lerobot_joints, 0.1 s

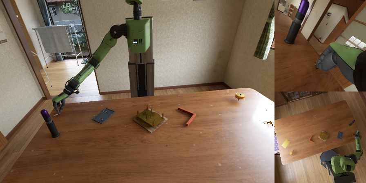R joints 3 44 73 -36 57, 508 -578 813, 26 -21 -94, 70 -64 33, 0, tips 15 40 124, 16 53 125, 7 45 63, -10 43 56. Torso joints 735. Base. Camera 1291 115 1440, -85 -11 -51, -9 99 -6
{"j1.pos": 2.5, "j2.pos": 43.5, "j3.pos": 72.6, "j4.pos": -35.7, "j5.pos": 56.8, "grip.pos": 0, "thumb_x.pos": 15.5, "thumb_y.pos": 40.5, "thumb_z.pos": 123.5, "index_x.pos": 16.5, "index_y.pos": 53.1, "index_z.pos": 124.7, "middle_x.pos": 6.7, "middle_y.pos": 44.8, "middle_z.pos": 62.9, "ring_x.pos": -10.4, "ring_y.pos": 42.9, "ring_z.pos": 55.7, "t1.pos": 734.7, "forward.pos": 0.0, "left.pos": 0.0, "turn_left.pos": 0.0}

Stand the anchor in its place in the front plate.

{"j1.pos": 2.6, "j2.pos": 43.7, "j3.pos": 72.3, "j4.pos": -37.0, "j5.pos": 66.3, "grip.pos": 0, "thumb_x.pos": 16.1, "thumb_y.pos": 49.4, "thumb_z.pos": 120.5, "index_x.pos": 18.0, "index_y.pos": 44.2, "index_z.pos": 121.4, "middle_x.pos": 6.7, "middle_y.pos": 44.6, "middle_z.pos": 62.6, "ring_x.pos": -10.4, "ring_y.pos": 42.6, "ring_z.pos": 56.1, "t1.pos": 734.7, "forward.pos": -0.1, "left.pos": 0.0, "turn_left.pos": 0.0}
